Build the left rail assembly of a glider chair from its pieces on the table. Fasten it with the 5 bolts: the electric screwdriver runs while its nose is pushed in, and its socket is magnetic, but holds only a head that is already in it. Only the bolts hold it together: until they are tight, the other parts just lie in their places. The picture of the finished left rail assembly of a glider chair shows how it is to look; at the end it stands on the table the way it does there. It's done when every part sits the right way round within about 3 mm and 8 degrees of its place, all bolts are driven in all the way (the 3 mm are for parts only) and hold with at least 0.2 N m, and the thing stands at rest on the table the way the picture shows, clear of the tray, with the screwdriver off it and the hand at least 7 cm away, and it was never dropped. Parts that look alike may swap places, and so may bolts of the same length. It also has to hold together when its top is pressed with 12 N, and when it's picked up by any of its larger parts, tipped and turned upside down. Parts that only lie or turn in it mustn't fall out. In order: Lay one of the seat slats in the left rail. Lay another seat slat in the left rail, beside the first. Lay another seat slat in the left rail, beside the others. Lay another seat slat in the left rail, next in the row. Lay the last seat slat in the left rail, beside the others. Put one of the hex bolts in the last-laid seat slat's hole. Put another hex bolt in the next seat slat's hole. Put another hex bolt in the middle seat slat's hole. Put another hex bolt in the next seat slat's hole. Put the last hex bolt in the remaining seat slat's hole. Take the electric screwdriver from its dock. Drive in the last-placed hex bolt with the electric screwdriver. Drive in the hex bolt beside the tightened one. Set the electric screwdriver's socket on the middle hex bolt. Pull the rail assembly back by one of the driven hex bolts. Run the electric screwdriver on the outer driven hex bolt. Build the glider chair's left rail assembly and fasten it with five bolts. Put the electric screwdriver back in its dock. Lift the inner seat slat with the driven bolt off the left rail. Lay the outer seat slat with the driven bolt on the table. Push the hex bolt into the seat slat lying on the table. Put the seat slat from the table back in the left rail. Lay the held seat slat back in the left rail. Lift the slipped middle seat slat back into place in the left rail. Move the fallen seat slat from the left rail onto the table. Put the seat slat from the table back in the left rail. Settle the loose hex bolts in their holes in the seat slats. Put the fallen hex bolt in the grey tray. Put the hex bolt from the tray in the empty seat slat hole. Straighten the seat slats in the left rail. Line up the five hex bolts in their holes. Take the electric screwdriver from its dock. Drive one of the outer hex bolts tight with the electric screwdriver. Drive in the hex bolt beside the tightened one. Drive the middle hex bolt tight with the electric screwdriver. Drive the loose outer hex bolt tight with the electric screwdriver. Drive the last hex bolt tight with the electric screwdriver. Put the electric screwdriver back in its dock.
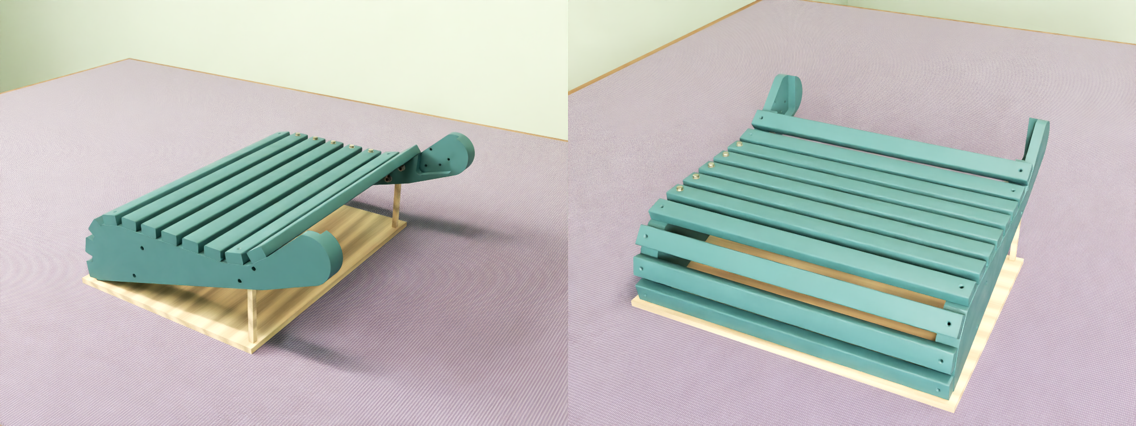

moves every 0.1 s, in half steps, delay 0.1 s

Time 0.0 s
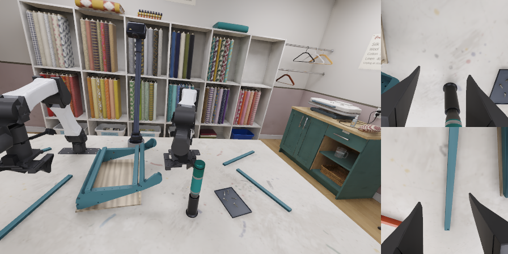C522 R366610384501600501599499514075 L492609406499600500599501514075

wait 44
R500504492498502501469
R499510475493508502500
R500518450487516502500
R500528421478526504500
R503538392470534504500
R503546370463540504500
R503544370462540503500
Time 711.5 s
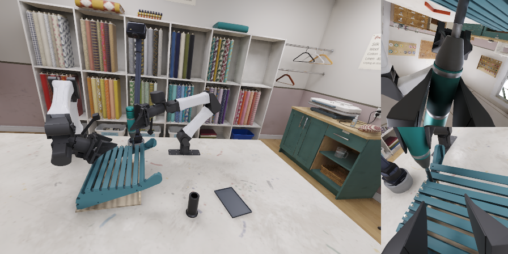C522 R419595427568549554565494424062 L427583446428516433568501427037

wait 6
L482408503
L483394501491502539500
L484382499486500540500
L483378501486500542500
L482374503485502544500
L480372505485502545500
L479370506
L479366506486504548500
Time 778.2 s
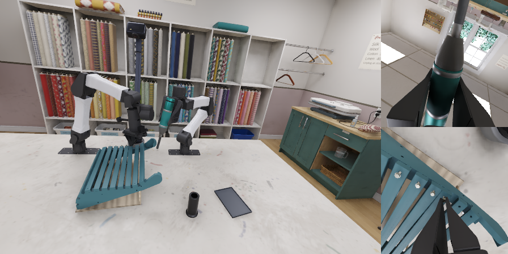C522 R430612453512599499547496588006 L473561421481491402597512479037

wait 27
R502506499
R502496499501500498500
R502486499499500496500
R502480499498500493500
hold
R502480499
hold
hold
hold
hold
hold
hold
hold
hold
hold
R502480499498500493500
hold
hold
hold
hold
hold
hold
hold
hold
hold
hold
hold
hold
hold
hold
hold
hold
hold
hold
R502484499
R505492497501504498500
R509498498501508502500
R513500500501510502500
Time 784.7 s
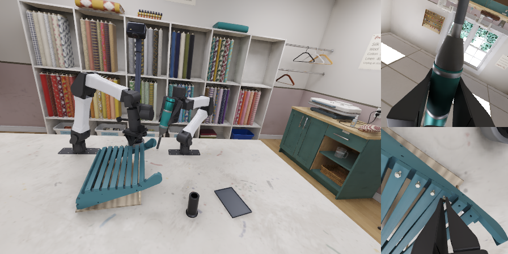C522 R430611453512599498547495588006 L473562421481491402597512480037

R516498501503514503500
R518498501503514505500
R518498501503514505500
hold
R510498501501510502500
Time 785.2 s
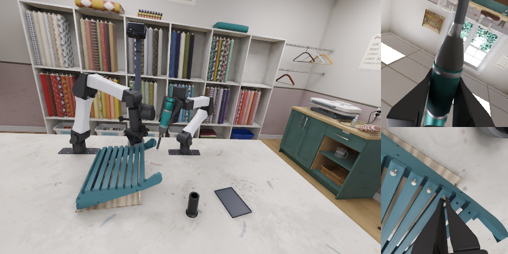C522 R431611453511599499552495586006 L473562421481491402597512480037

hold
hold
hold
hold
hold
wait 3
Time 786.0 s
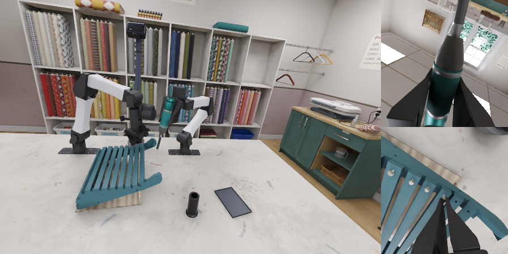C522 R432610453511599499554495584006 L473562421481491402597512480037

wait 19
R504500499500500500500
R502498501502496499500
R501498502502494499500
R501498502502492499500
R501498502502490499500
hold
hold
hold
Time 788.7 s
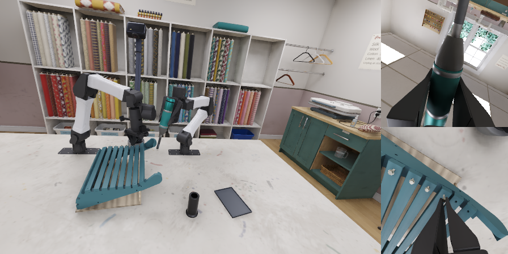C522 R432610453511599499552495585006 L473562421481491402597512480037

hold
R501498502
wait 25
R501504502501498502500
R502512501501500504500
R502518501502500507500
R502522501502500509500
R502522501
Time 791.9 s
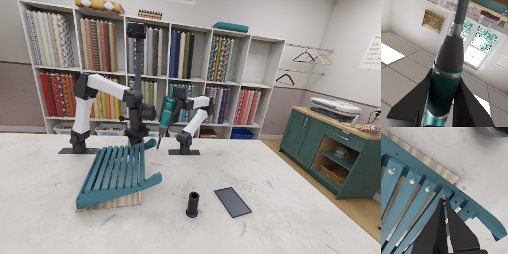C522 R432610453511599500551495586006 L473562421481491402597512480037

hold
hold
hold
hold
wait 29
R502512499501500504514
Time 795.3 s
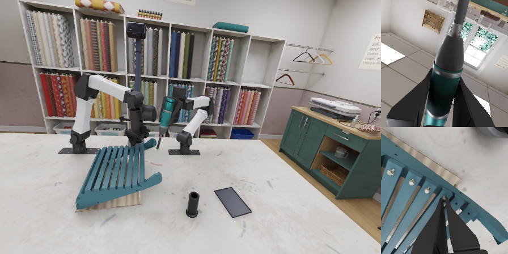C522 R432611453509600500551495586006 L473562421481491402597512480037

R502506501501500502506
R502500501500500500500
R502494501
R502492501499500498500
R502480501498500493500
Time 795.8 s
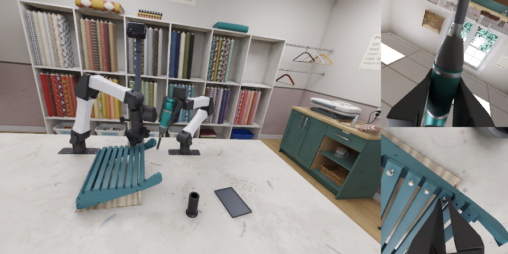C522 R432612453509600500551495586012 L473562421481491402597512480037

R502464501498500487500
R500444500495500480500
R498428501493500473500
R498430501
R498444501
hold
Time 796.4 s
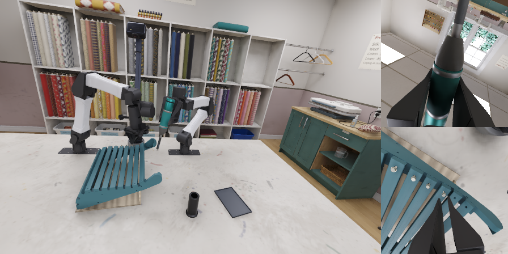C522 R432606453516599498551493586012 L473562421481491402597512480037

hold
hold
hold
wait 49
R498490501499500496504
R498490501495502494500
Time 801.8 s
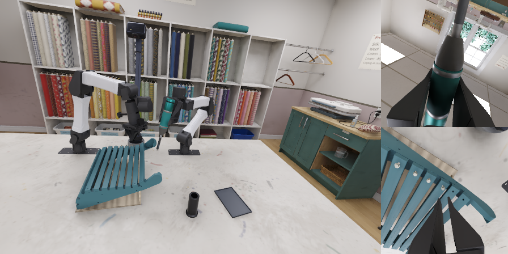C522 R432603453520598498550492586012 L473562421481491402597512480037

R498490501494504492500
R498494501492504493500
R498500501490504493500
R500520500493504502500
R504540499495504509500
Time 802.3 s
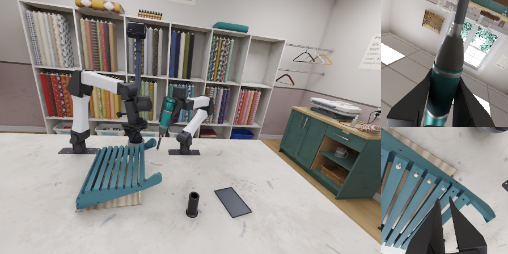C522 R431603453521598496551493586016 L473562421481491402597512480037

R505542497499504512500
R505542497499502512500
R502540499
hold
R500520500498502506500
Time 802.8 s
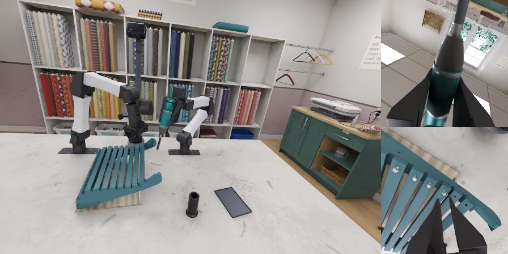C522 R431607453517599495552496585016 L473562421481491402597512480037

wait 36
R502514501
R502508499498508501500
R503500497498514499500
R503498497496520499500
R506498495496524499500
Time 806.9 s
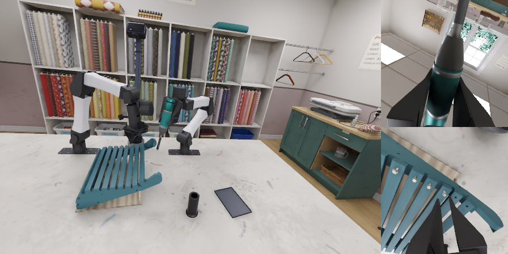C522 R431607453516599495553496584016 L473562421481491402597512480037

R505498497496522499500
hold
hold
hold
R503500497498506499500
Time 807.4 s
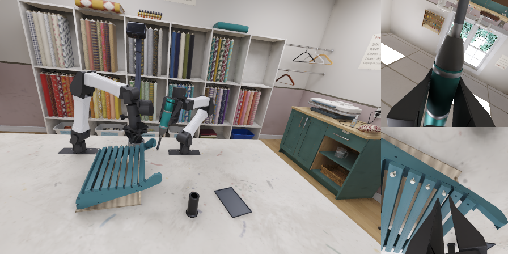C522 R432607453516598493561496579016 L473562421481491402597512480037

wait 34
R502506499499502502500
R502516499500500506500
R502524499502500509500
R502528499
R502532499503500511500
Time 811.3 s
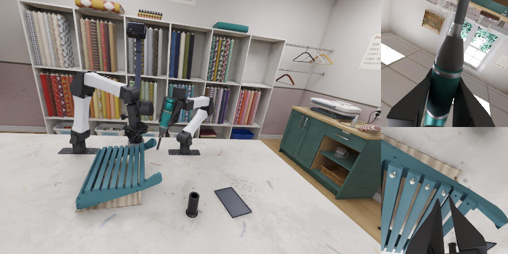C522 R432608453515599493561496579016 L473562421481491402597512480037

R502530499503500511500
R502524499
hold
hold
hold
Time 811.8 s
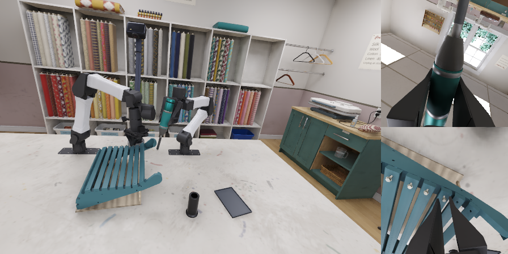C522 R432611453511599494562498579016 L473562421481491402597512480037

R502506499499500502484
hold
hold
hold
hold
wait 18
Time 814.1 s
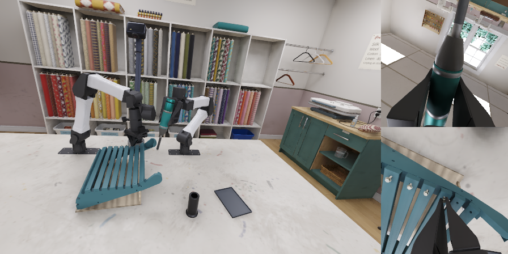C522 R432612453510599494562498579006 L473562421481491402597512480037

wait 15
R502504499
R502494499499500498500
R501484498498500493500
R501480498
R502478499
R502478499498500491500
hold
hold
hold
hold
hold
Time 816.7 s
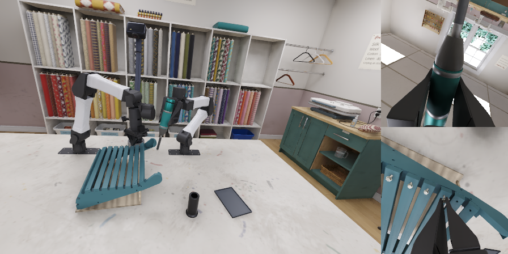C522 R432611453512599494562498579006 L473562421481491402597512480037

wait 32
R502486501500498494500
R501486502502494494500
R501484502502492494500
R501484504502490494500
hold
hold
hold
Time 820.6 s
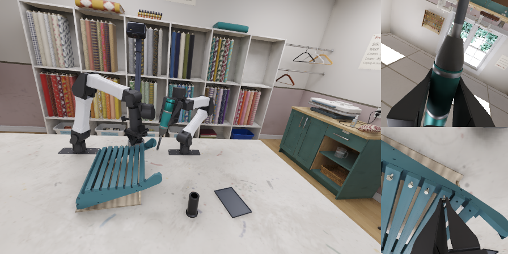C522 R432611453512599494560498580006 L473562421481491402597512480037

hold
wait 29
R501488502502496494500
R501494502503494497500
R501498502502494499500
hold
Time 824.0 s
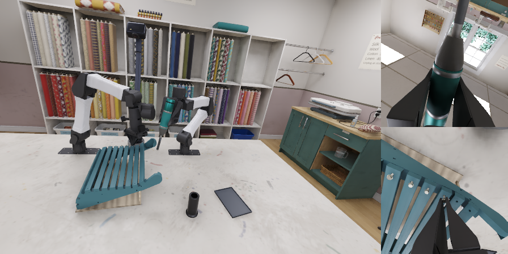C522 R432611453512599495559497581006 L473562421481491402597512480037

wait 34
R501498502502496499500
hold
hold
R503498505
hold
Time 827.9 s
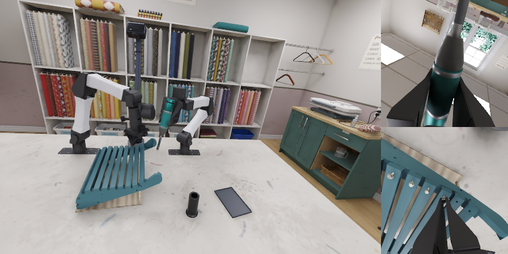C522 R432611453512599495557497582006 L473563421481492402597512480037

hold
hold
hold
R501498502
hold
hold
hold
hold
hold
hold
hold
hold
hold
hold
hold
hold
hold
hold
hold
hold
hold
hold
hold
hold
hold
hold
hold
hold
R503498505504496499500
hold
hold
hold
R503498505502496499500
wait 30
R501504502502498501500
R502514501501500504500
R500520500502500507500
R500524500502500509500
hold
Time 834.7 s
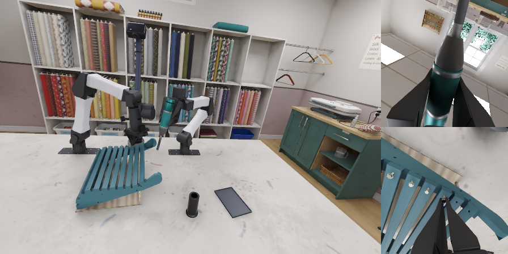C522 R432611453512599495556497582006 L473563421481492402597512480037

hold
hold
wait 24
R502510501501500502514
R502504501500500500506
R502498501
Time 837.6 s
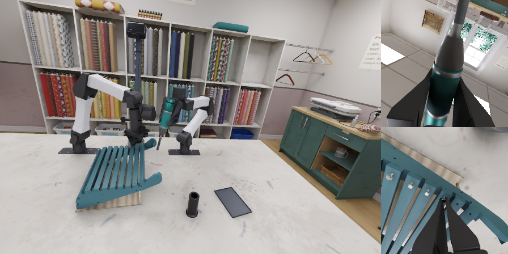C522 R432612453510599495557498582008 L473563421481492402597512480037

hold
R502492501499500498500
R502478501498500491500
R502460501496500484500
R500440500496500478500
R498428501495500474500
R498436501
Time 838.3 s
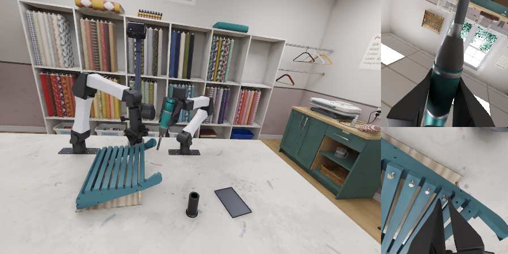C522 R432609453513599495557497582012 L473563421481492402597512480037

hold
R499474502498500491500
hold
hold
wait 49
R498490499499500498504
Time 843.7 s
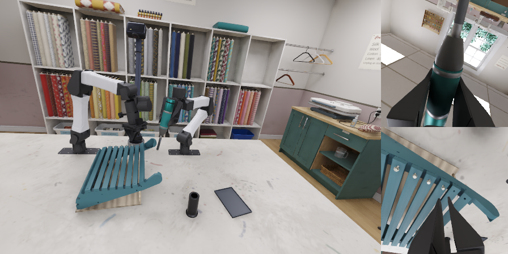C522 R431604453521598493556494582012 L473563421481492402597512480037

R487488496500498494500
R474488490500494492500
R460490488498490491500
R451498488500488494500
R460516488501488502500
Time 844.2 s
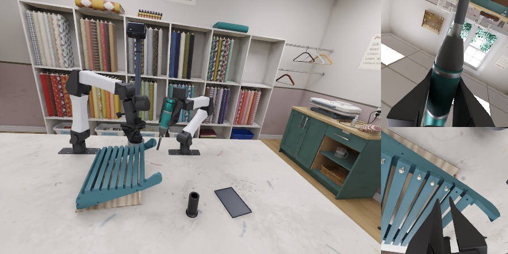C522 R428603452522597493555494583016 L473563421481492402597512480037

R477538493503490509500
R491546495505492512500
R499544498505494512500
R501538498
R502528499504498507500
